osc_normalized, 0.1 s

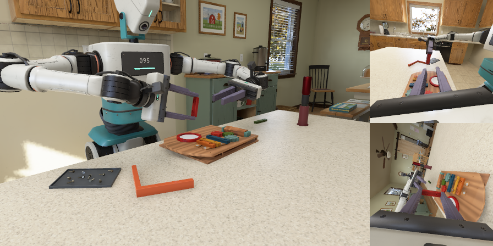R 487 -46 151, 1 96 -29, 10 -29 -95, 62. L 474 105 156, -1 -98 -18, -98 -3 22, 30. Base. Camera 1026 -543 283, -73 63 -25, 66 75 -2

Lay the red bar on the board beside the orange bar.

[0.021, 0.001, -0.028, -0.145, -0.153, 0.076, 0.10, -0.014, 0.144, -0.033, 0.155, -0.031, -0.009, 0.47, 0.000, 0.000, 0.000]
